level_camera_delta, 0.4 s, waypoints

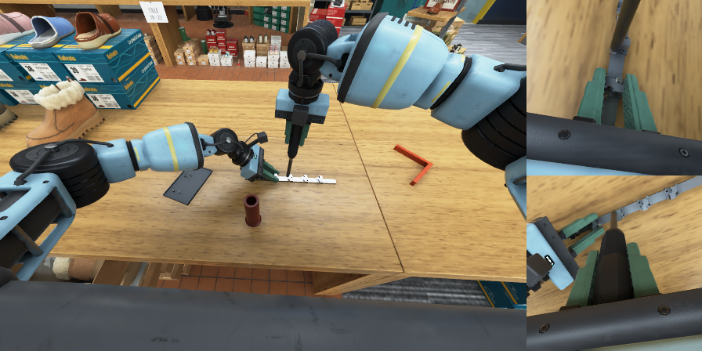R 84 324 367, -1 100 -1, 98 1 -22, 27. L 39 484 366, 74 67 -5, -7 0 -100, 19. Base. Camera 1265, 0 80 60, 100 0 0

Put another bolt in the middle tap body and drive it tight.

R501507500499500499473 L500500500500500500481 B500500500
